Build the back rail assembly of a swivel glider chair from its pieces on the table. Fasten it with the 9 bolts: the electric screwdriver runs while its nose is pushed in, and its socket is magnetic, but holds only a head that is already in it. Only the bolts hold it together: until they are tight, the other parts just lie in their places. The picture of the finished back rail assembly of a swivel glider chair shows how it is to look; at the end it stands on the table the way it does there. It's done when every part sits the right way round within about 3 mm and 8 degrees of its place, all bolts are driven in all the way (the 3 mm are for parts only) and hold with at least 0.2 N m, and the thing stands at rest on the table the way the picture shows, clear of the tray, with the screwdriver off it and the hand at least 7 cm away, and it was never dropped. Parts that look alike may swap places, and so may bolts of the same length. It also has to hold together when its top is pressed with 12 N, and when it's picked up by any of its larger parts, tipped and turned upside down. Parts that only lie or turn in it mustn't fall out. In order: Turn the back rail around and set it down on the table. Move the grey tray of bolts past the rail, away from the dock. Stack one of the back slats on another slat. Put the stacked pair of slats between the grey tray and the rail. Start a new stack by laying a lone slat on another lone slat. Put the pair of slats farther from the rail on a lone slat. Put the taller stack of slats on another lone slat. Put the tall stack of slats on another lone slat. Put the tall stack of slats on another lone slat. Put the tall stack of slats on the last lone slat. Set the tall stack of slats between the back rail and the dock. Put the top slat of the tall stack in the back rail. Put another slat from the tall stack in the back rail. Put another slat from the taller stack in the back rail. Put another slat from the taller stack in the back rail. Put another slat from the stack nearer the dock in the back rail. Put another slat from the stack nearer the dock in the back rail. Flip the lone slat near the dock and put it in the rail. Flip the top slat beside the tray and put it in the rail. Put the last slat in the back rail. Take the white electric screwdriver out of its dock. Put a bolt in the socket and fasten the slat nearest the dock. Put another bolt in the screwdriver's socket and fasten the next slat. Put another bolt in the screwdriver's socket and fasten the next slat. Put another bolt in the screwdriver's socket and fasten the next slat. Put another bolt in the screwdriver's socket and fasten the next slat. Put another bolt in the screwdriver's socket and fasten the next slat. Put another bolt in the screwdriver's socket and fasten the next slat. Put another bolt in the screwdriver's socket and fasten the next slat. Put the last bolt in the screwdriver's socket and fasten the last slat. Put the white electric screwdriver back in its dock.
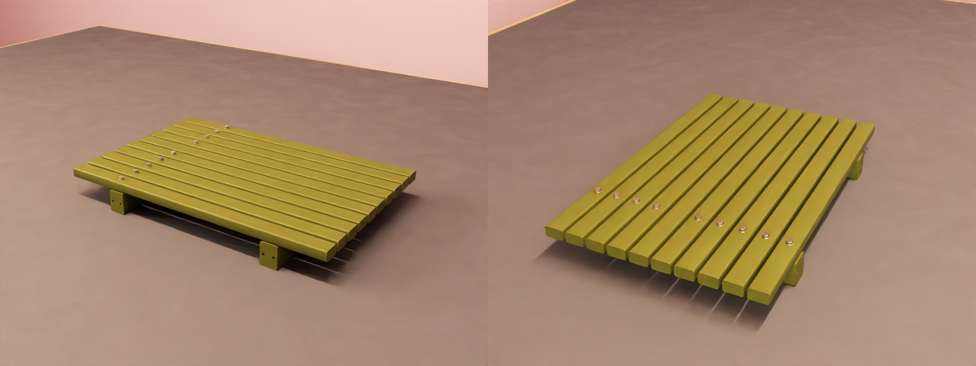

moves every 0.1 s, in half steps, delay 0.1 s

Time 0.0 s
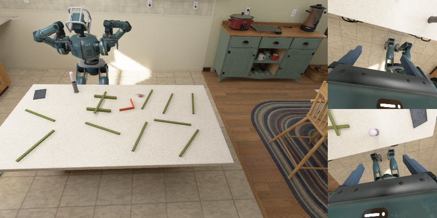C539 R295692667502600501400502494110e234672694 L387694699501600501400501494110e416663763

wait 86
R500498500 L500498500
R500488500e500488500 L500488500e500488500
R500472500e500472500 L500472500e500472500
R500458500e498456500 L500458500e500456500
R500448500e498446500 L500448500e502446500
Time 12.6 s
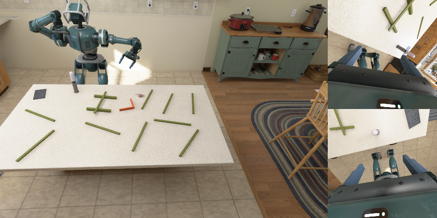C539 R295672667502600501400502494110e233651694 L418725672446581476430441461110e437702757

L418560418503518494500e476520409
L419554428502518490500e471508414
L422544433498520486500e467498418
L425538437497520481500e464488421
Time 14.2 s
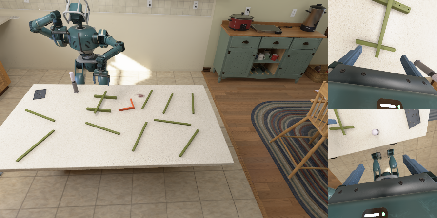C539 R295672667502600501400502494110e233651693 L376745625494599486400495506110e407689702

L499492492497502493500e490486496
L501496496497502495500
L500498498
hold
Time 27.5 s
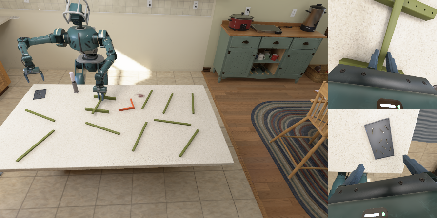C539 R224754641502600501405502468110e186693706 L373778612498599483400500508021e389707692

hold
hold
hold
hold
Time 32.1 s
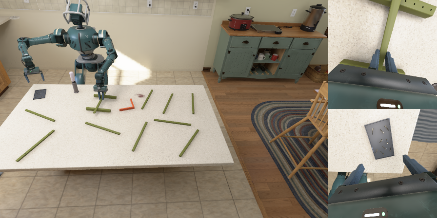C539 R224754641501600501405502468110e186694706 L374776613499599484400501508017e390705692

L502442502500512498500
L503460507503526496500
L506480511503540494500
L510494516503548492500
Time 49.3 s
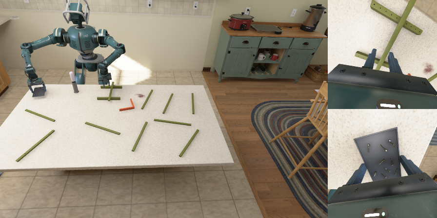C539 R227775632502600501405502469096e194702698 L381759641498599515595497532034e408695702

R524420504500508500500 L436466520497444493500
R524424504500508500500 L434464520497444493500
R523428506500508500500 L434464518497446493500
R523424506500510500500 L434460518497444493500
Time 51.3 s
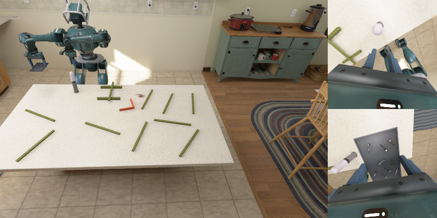C539 R246715637502600501400502494096e201678695 L307720664502600500422501563034e375665693

L485492506498486502500
hold
hold
L500500500
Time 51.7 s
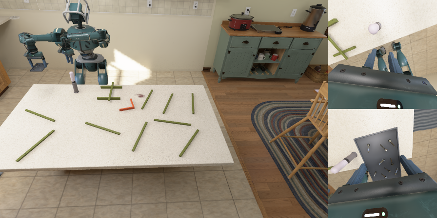C539 R246715637502600501400502494096e201678695 L302717665501600499415502552034e371663694

hold
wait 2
B500502501
B500506503
B500511506
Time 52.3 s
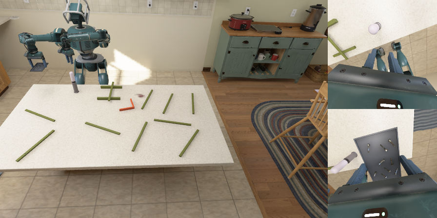C539 R246716637502600501400502494096e201678695 L302717665501600499415501552034e371663694

B499516509
B499520511
B499523512
B499526514
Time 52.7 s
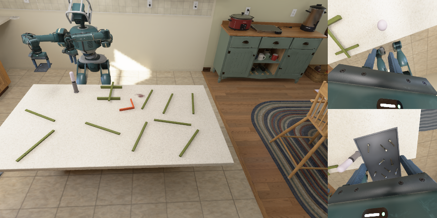C539 R256716636502600501400502491096e209678693 L312717666501600499413501550034e380663696

B499529516
B499531517
B499533518
B498535519
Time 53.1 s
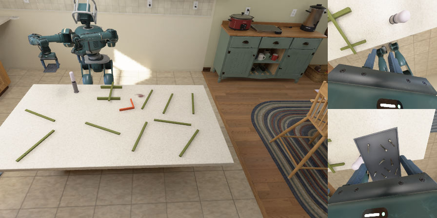C539 R272715635502600501401502487096e226678690 L327717668501600499411501547034e396663701

B498536520
B498537520
B499537520
B499537520
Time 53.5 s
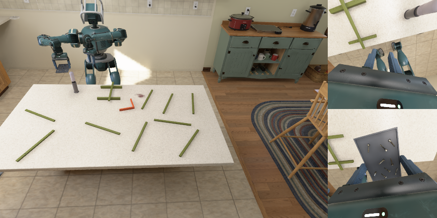C539 R299715636502600501402502481096e247678688 L351717672501600499409501540034e416663709

B498535519
B498533518
B499531517
B499529516
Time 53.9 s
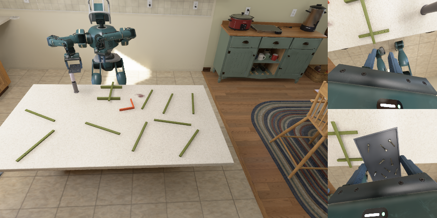C539 R323715638502600501403502475096e268678686 L373717677501600499406501535034e435663718

B499526514
B499522512
B499518510
B500514508
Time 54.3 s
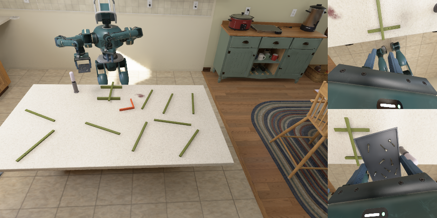C539 R339715640502600501404502471096e283678686 L387717681501600499405501531034e449663725

B500510506
B500506503
B500503502
B502503505
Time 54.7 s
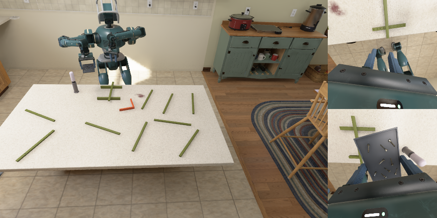C539 R348715641502600501405502469096e289678686 L395717684501600500404501529034e455663728

B505508511
B507514517
B510519523
B512523530
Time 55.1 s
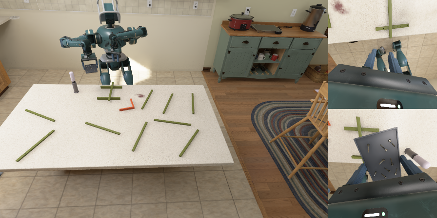C539 R353716640502600501406502467096e296678683 L400717684502600500404502527034e460663730

B514526534
B516530538
B517533542
B518534544
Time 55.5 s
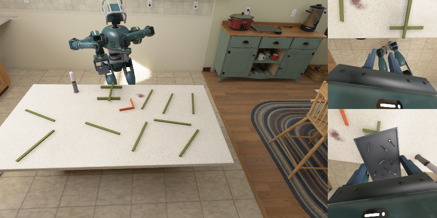C539 R384716638502600501410502456096e320678674 L425717686502600500401502516034e478663738

B518536546
B518537547
B519537547
B519535546
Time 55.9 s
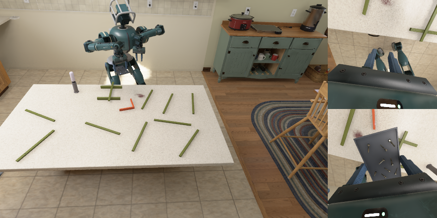C539 R423716640502600502417502444096e355678667 L457717693501600500400501502034e502663752

B518534545
B517533542
B516531539
B514527535
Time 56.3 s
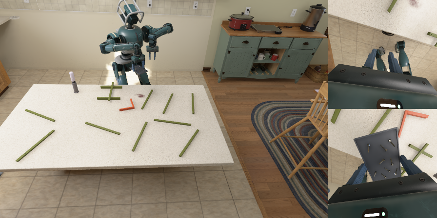C539 R460716646501600502426502433096e388678664 L486717704501600500401501488034e523663769

B512523530
B510519524
B507514518
B505509512
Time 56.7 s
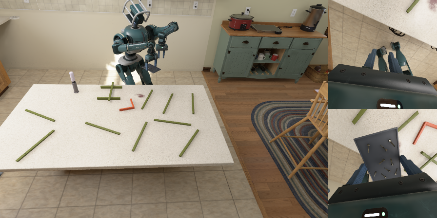C539 R483715653501600502432502427096e412678665 L504717713501600500402501479034e536663782

B503504506
B503502501
B506506499
B512512499
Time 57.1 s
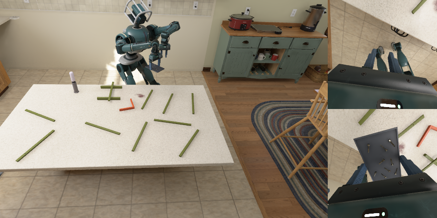C539 R491715656501600502434502425096e418678665 L510717716501600500403501476034e539663785

B518518499
B523523499
B527528498
B530531498
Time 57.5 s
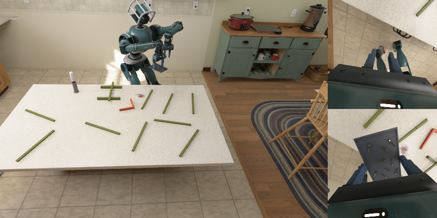C539 R500715657501600502434502425096e427678666 L520717717501600500403502477034e549663786

B532533498
B534534498
B535535497
B535534497
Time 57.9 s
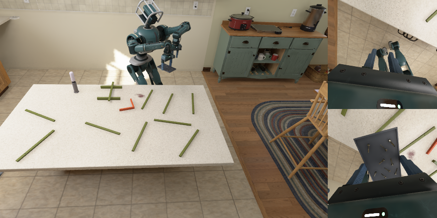C539 R520715658501600502433502425096e447678668 L540717718501600500403501477034e569663787

B532532498
B530531498
B527528498
B523523498
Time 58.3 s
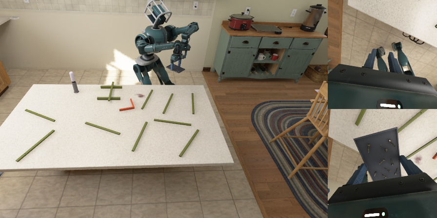C539 R540716659501600502433502426096e467678669 L560717719501600500402501478034e590663787

B519518499
B513513499
B507508500
hold
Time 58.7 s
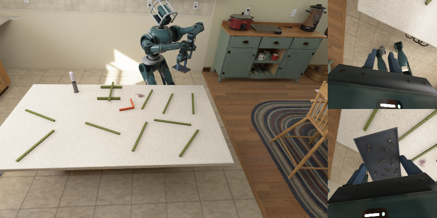C539 R551716659501600502432502426096e478678670 L572718719501600500402501478034e602663787

hold
hold
hold
hold
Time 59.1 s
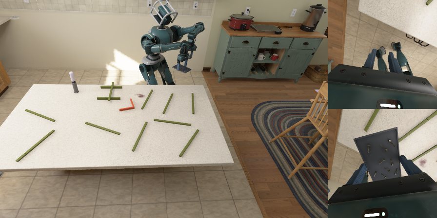C539 R552715659501600502432502426096e479678670 L573717719501600500402501478034e603663787

hold
hold
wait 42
R496496501
R486498500500502500500
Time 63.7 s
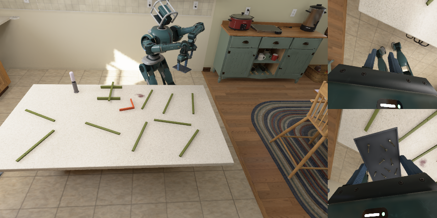C539 R552715659501600502433502426096e479678670 L573717719501600500402501478034e603663787

R472504495500506500500
R455512491500508500500
R441518488500510500500
R435522487500512500500
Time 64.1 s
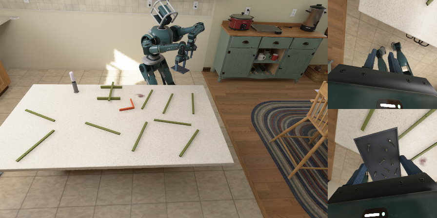C539 R546718658501600502430502429096e473680669 L573717719501600500402501478034e603663787

R433522489500512500500
R434522493500512500500
R432524495500512500500
R434526497502512500500
